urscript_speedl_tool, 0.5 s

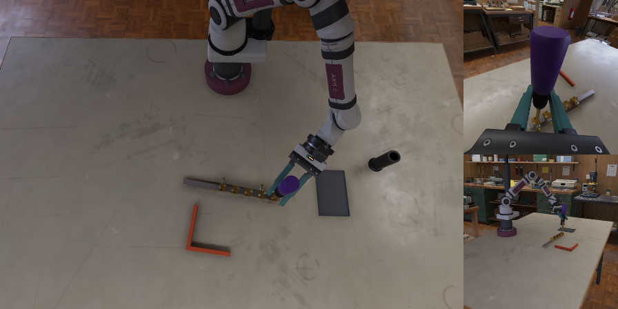R 122 615 85, -56 50 -66, -76 0 65, 29. Camera 781, 1 95 30, 100 -1 0

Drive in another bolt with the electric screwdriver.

speedl(in_tool([-0.007, 0.000, 0.004, 0.00, 0.00, 0.00]), a=5)
rq_move(255)
